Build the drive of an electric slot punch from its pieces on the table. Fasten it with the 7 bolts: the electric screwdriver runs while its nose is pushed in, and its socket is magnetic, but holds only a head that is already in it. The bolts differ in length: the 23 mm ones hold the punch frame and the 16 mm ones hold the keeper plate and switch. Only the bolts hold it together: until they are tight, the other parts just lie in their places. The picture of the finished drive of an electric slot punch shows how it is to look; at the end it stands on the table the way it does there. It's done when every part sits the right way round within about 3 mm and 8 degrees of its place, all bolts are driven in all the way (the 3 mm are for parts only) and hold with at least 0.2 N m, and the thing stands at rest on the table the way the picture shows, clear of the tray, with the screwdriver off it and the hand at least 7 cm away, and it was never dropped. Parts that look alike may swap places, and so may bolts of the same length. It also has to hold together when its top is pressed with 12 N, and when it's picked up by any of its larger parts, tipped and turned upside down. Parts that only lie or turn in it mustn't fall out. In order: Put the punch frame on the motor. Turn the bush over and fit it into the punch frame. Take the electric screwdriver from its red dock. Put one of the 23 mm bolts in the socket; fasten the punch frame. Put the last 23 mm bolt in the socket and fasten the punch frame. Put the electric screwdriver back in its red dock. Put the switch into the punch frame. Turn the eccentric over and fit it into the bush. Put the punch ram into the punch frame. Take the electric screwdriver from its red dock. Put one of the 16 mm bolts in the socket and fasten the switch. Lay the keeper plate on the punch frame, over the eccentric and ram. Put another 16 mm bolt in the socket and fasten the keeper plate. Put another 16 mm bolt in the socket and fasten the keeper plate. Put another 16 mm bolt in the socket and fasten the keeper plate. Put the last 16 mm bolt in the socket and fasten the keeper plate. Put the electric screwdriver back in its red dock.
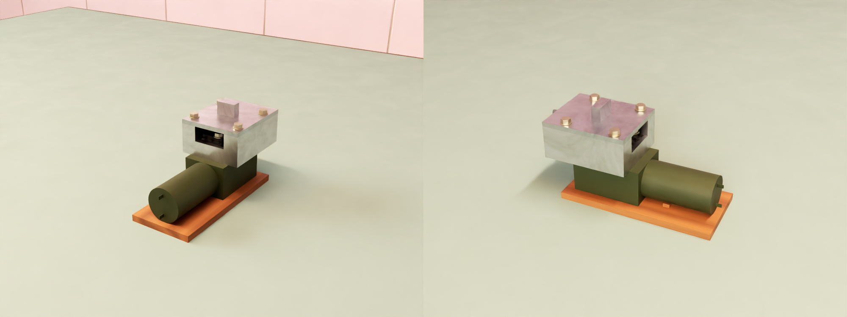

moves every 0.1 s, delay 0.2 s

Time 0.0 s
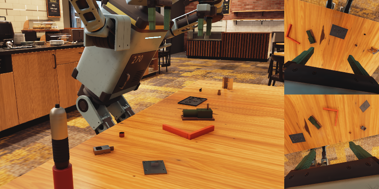C514 R515503509500600500452500412110e439457498 L569510571500600499548501588110e593481640

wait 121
L500500500500500500470
L501501502500499500500
L503503506500498500500e502496509
L508508513500496500500e504492520
L513513521500494500500e506490531
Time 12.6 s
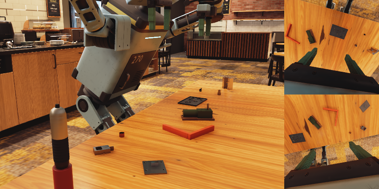C514 R515503509500600500452500412110e439457498 L569511572500600500547500588080e593481642

L520518530500491500500e509497538
L525520536500489500500
L526523539500489501500
L526524539500488500500
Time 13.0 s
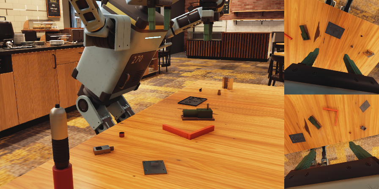C514 R515503509500600500452500412110e439457498 L578518585500600499535501594080e597480658

L524525539500488500500e506515545
L523524539500488500500
L523524540501488500500
L522525540501488500500
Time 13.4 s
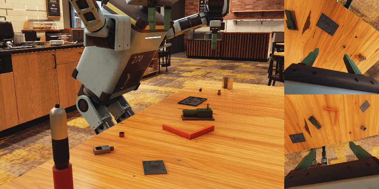C514 R515503509500600500452500412110e439457498 L589529602500600499517501599080e601487678

L522523539500488500500
L522522538500489500500e491513540
L523522538500489500500
L525522537500488500500
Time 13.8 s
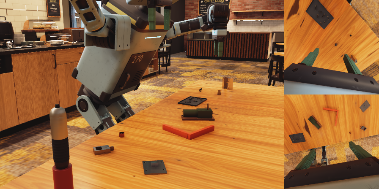C514 R515503509500600500452500412110e439457498 L598539617500600499501501600080e600494692

L525523537501488500500
L525523537501488500500
L524523538500488500500
L524522538500488499500
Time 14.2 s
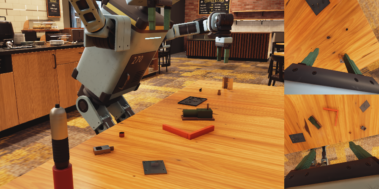C514 R515503509500600500452500412110e439458499 L609549634500600499483501599080e595500708

L524522538500488499500
L525524539500488500500
L522522535500490500500
L518518529501492500500
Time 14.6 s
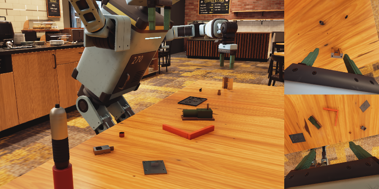C514 R515503509500600500452500412110e439458498 L621560653500600499463501593080e586507722

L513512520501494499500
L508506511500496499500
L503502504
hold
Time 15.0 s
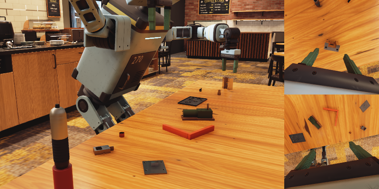C514 R515503509500600500452500412110e439458498 L627566662500600500455501589080e584509725

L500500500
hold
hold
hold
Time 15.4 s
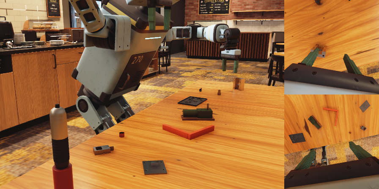C514 R515503509500600500452500412110e439458498 L628566662501600499454501589080e583509726

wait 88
L502500499
L507500498
L515499495500499500500e509496490
L527500489500497500500
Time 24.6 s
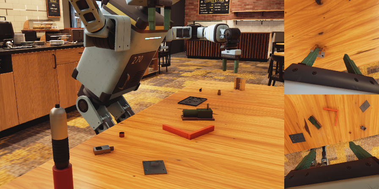C514 R515503509500600500452500412110e439458498 L629566662501600499454501589080e584509725

L535500485500497500500
L529501488
L518500494500499500500
L508500498
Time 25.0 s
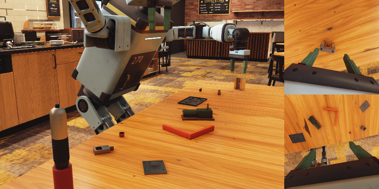C514 R515503509500600500452500412110e439458499 L642566656500600499451501587080e591508716

hold
L500500500
hold
hold
hold
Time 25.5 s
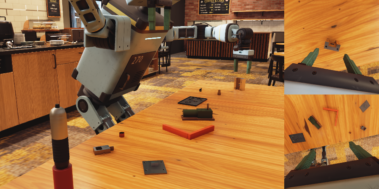C514 R515503509500600500452500412110e439458499 L644566656500600499450501587080e592508714

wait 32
L500501500
L499503499
L498508498
L497513498
L497516498
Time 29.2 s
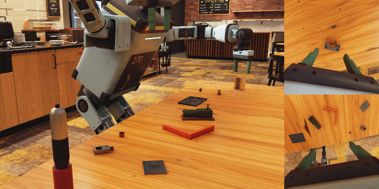C514 R515503509500600500452500412110e439458499 L643568656500600499450501587080e592509714

L497517499
L498516499500501500500
L500514499
L500512498
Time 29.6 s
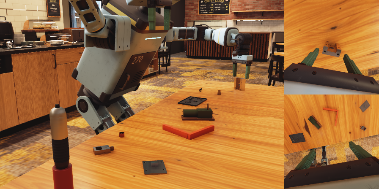C514 R515503509500600500452500412110e439458499 L642575655500600499451501587080e592511714

L500510499
L500507499
L500505499
hold
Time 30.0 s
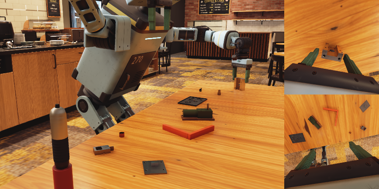C514 R515503509500600500452500412110e439458499 L642579654500600499451501587080e592513713

hold
L500500500500500500460
L500500500500500500460
L500500500500500500460
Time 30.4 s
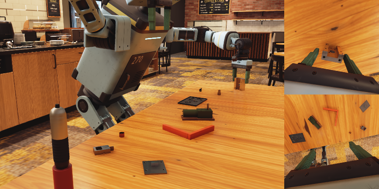C514 R515503509500600500452500412110e439458499 L642580654500600499451501587080e593513713

L500500500500500500460
L500500500500500500490
L500500500500500500490
L500500500500500500490
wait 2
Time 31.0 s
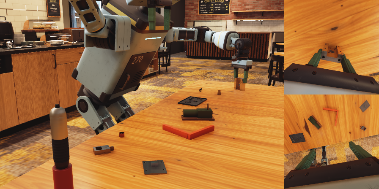C514 R515503509500600500452500412110e439458499 L642580654500600499451501587058e592513713

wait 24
R499500499
R498500496500502499500
R496501493501504498500e493503498
R494502490502505498500
R493503487502506498500
R491504485503507497500e486513496
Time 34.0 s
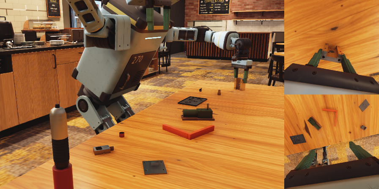C514 R513503507502600501448502415110e436460497 L642580654500600499451501587058e592513713

R490505484503508496500
R489507482504508496500e482520494
R489511481505509496500
R490513482506510496500e484527492
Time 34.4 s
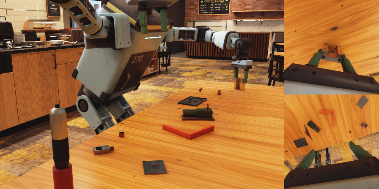C514 R510505501507600505440508421110e431465496 L642580654500600499451501587058e592513713

R491516483506509496500
R492519485507508496500e488533491
R495523488508508497500
R500525491508507497500
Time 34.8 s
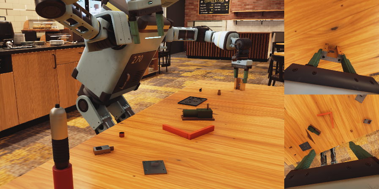C514 R505511493515598513430520431110e424478492 L642580654500600499451501587058e592513713

R505527494509505497500
R509528498509503498500e507538489
R514528503508502499500e513539488
R520528508508500499500e520538488
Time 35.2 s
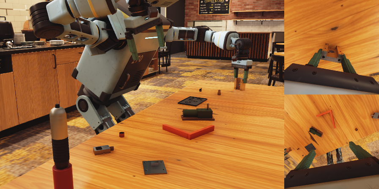C514 R507524489522594526426533442110e423499486 L642580654500600499451501587058e592513713

R524526512507498500500e526535488
R528524516505497501500e531531489 Le500499499
R532521520504495501500e536526490
R533517524502494501500e540522491
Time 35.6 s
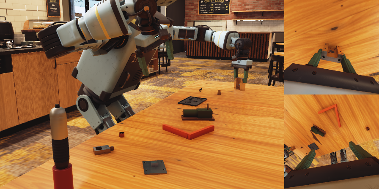C514 R517536494522591536427539445110e434514481 L642580654500600499451501587058e592512713

R533513527500493502500e542515493
R532511529498492502500e544509495
R531509529497491502500e544504497
R529507529495491502500e545499499
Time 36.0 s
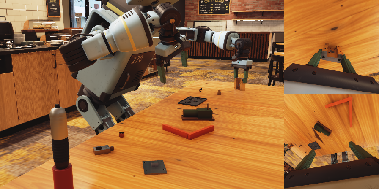C514 R532542506515591539432538437110e453521477 L642580654500600499451501587058e592513713

R527504528493492502500e544494501
R524502527492492502500e541490503 Le500496499
R521501525491493502500e539487505
R519501522490494502500e535485506
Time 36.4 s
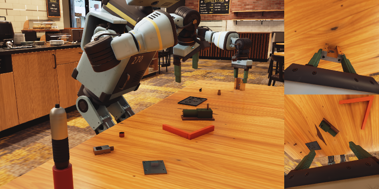C514 R544545518506595531440528425110e472519478 L642580654500600499451501587058e592513713

R516500520490494501500e532484507
R514499517490494501500e528483508
R511500514490495501500e524484508
R510499511491496500500e520484508
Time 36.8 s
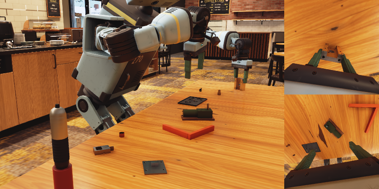C514 R551545526502598518446516417110e484514480 L642580654500600499451501587058e593512713

R508500509492497500500
R506499507494498500500e513488506
R504499505495498500500
R503498503496498500500
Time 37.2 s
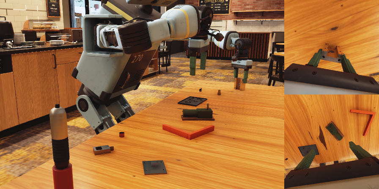C514 R555545531500600504451503413110e495506484 L642580654500600499451501587058e593512713

hold
R501500500499500500500e501496501
hold
hold
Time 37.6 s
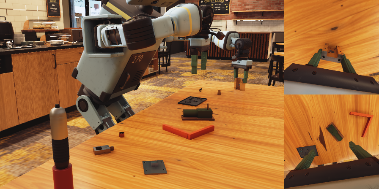C514 R556544532500600500452500412110e497505485 L642580654500600499451501587058e593512713

hold
hold
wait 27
R501500501501499500470 L500498500
R502500503503497500500 L500496499
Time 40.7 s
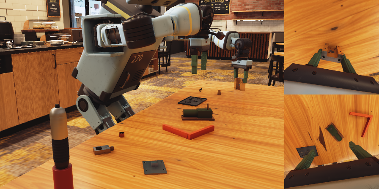C514 R556544532500600499452499412110e497504485 L642580654500600499451501587058e593512713

R505499507506493499500 L500489499
R511499513510488498500 L499480500
R516498518515482497500 L494475494500499503500
R519497523519476495500 L485478479498496508500
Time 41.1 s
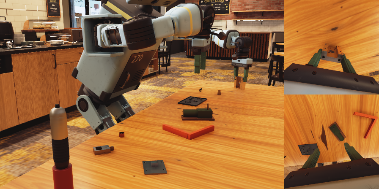C514 R559544535501600509462509408080e498506485 L642575654500600499451501587058e592510713

R521496526522473492500 L477483466496494513500
R522495527523473489500 L471488459495493516500
R523495527523474487500 L469490455495492517500
R521496527523476485500 L470489454496492518500
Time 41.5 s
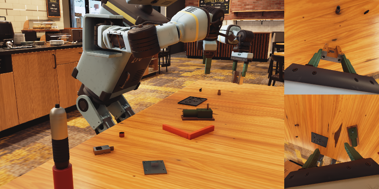C514 R568542546503592540502540408080e502514488 L632568641483598494445496583058e596509707

R519498526521479484500e509522508 L470487453496493518500
R515500524517483485500 L467486451497493518500e511502471
R510504522511489489500 L466487452497493519500
R504509518505495495500 L468486452497493519500
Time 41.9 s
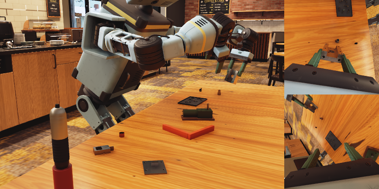C514 R576541556504576565537559428080e506521491 L620563623461591486439485578058e600511698

R500510513 L469487454498493519500
R499508507 L469486455499494518500e504506470
R500503503 L469485456499494519500
R500501501 L470487456499494519500
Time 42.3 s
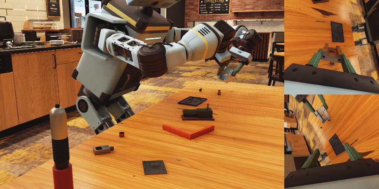C514 R578545563504571570546561436080e508528494 L603556600436574478438467571058e603514681

L470489456499495519500
L470486455499495519500e499511467
L471485456500496518500
L476487460500497516500
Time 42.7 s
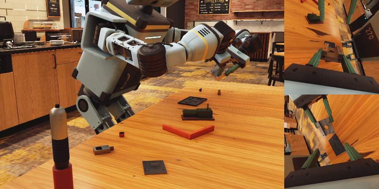C514 R578545563504571570546561436080e508528494 L590550580419552472445450567058e603519667

L482491470500497513500
L489494482500498508500
L495497492500499504500
L498499497
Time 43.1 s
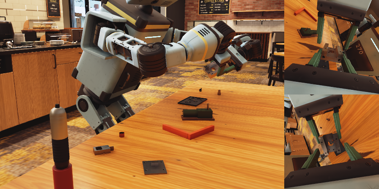C514 R578545563504571570546561436080e508527494 L581546567412536469453439564058e602523656

hold
hold
L500499501
hold
hold
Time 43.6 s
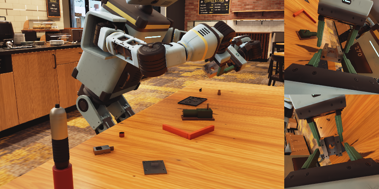C514 R578545563504571570546561436080e508527494 L581546566412535469454439564058e601524655

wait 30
R500500501
R501500502501500499500
R502502504
R501504505
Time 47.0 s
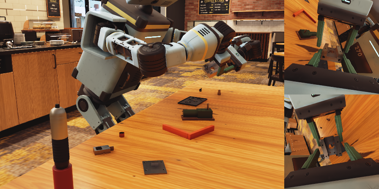C514 R578545564504571571546561436080e508528494 L581546566412535469453439564058e601524655

R500505505
R500504505
R500503503
hold
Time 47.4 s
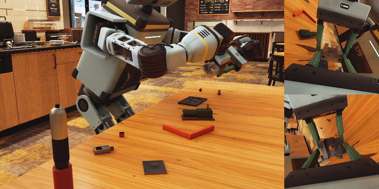C514 R578547566504570571547561436080e509529495 L581546566412535469453439564058e601524655

R499501501
R500500501500500500460
R500500500500500500460
R500500500500500500460
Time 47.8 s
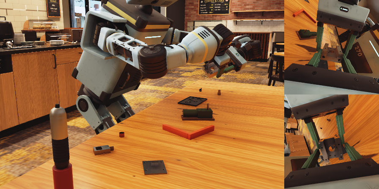C514 R578547566504570571547561436079e509529495 L581546566412535469453439564058e601524655

R500500500500500500490 L500500500
R500500500500500500490
R500500500500500500490
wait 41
L500500500500500500514
L500500500500500500512
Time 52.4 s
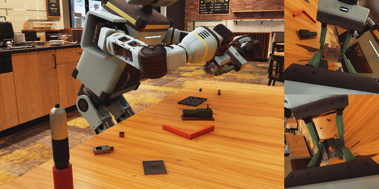C514 R578547566504570571547561436058e509529495 L581546566412535469454439564058e601524655

hold
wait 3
L500500500
L502498501
L506496503
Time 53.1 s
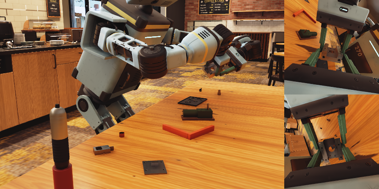C514 R578547566504570571547561436058e509529495 L581546566412535469454439564070e601524655

L512494505
L518494508500500499500
R500499500 L523495514500501496500
R500498499 L526499522500502489500
